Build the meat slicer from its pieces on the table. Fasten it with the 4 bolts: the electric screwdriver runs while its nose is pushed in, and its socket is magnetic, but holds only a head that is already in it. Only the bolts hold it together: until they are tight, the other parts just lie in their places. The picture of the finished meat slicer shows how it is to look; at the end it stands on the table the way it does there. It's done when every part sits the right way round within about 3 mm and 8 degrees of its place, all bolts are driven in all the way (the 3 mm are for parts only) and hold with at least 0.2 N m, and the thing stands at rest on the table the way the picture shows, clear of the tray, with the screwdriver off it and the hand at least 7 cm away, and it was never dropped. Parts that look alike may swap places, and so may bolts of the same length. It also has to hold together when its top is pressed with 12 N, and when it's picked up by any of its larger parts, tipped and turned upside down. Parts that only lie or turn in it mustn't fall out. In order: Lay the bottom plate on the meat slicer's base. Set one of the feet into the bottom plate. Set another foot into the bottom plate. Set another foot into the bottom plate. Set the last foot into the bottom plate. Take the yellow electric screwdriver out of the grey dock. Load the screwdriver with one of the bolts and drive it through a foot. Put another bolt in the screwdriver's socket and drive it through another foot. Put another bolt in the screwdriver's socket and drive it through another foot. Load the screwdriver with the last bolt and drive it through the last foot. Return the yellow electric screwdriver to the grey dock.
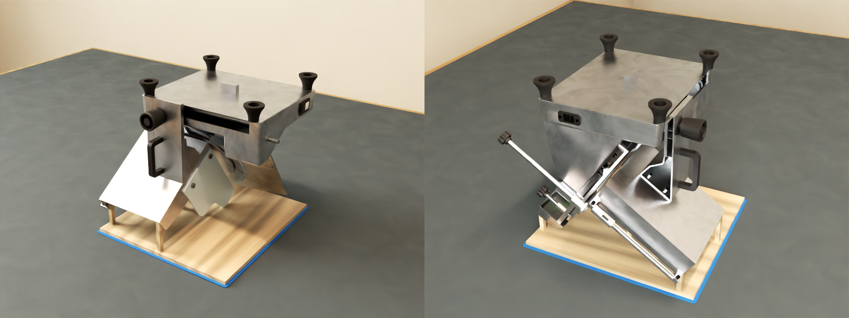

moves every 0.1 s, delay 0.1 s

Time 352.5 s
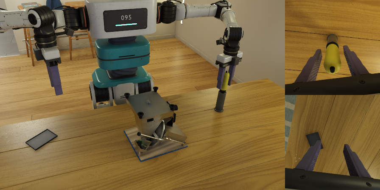C532 R418614445500600500550500413060e356561485 L601648513501600500584499554058e606572588

L500474500
L501469500
L502465500
L503465501
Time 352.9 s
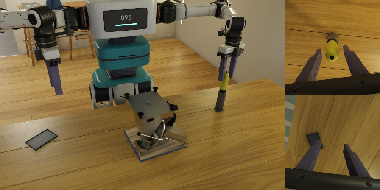C532 R418614445500600500550500413060e356561485 L601638513501600499584500554058e606572589

L507467502
L511469504
L513471506
L514475506
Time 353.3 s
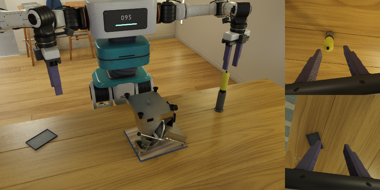C532 R418614445500600500550500413060e356561485 L605622515501600499584500554058e606571588

L513482506
L511487506
L507492504
L503496502
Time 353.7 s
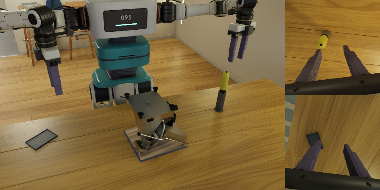C532 R418614445500600500550500413060e356561485 L610614517501600500584500554058e606570589

hold
L500499500
hold
hold
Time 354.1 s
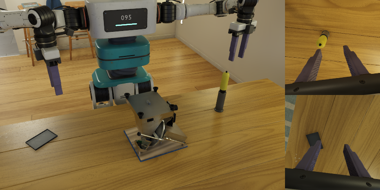C532 R418614445500600500550500413060e356561485 L610613518501600500584500554058e606570589

hold
hold
hold
hold
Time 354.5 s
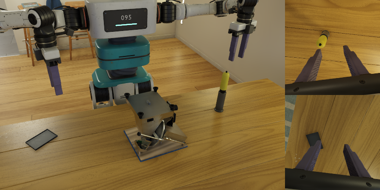C532 R418614445500600500550500413060e356561485 L610613518501600500584499554058e606570589

hold
hold
hold
hold
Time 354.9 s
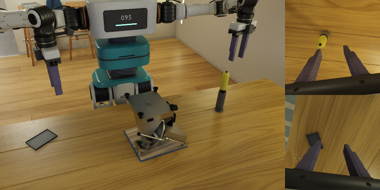C532 R418614445500600500550500413060e356561485 L610613518501600500584499554058e606570589

done
